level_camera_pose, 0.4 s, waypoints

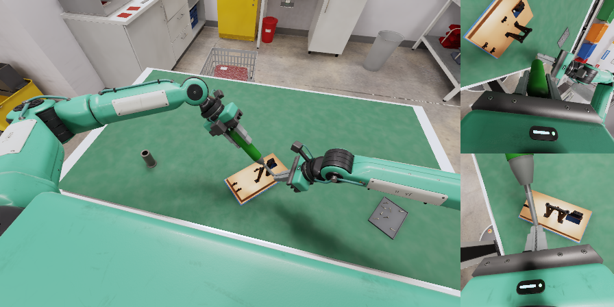R 168 594 312, -53 81 26, 43 0 90, 1. L 39 468 372, 65 71 -28, 69 -70 -16, 33. Base. Camera 766, 0 82 57, 100 0 0
R542648328447581526543500590001 L510617343565571472569430484033 B500500500

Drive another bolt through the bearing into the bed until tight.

R542649328446580526543500590000 L510618343565571472569430483023
